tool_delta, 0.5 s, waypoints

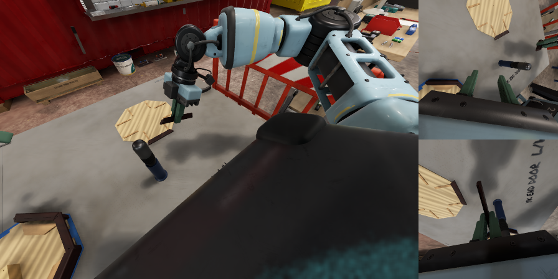R -107 323 320, -30 92 -25, 68 2 -73, 7. L -416 218 159, 35 89 30, 93 -35 -5, 45. Base. Head -42 54. Camera 514, 0 81 59, 100 0 0

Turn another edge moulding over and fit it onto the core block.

R417439502510479411493 L589523546480511447500 B500500500
